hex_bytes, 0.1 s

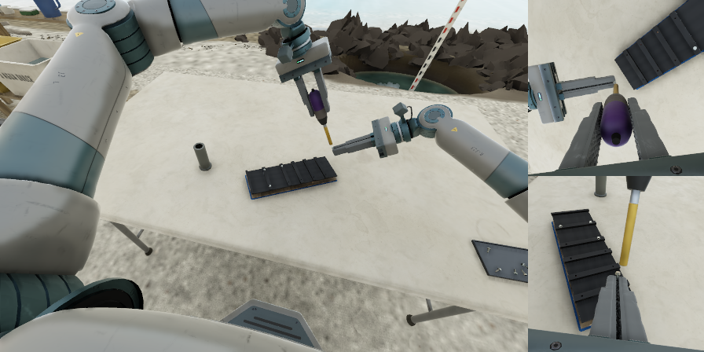R 246 471 503, -80 57 18, 23 1 97, 2. L 161 330 528, 45 89 -10, -86 46 20, 33. Base. Head 14 50. Camera 1333, 0 77 64, 100 0 0

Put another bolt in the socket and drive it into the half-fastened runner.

80580D803800800800F91800800800800800800FFB800800800800800
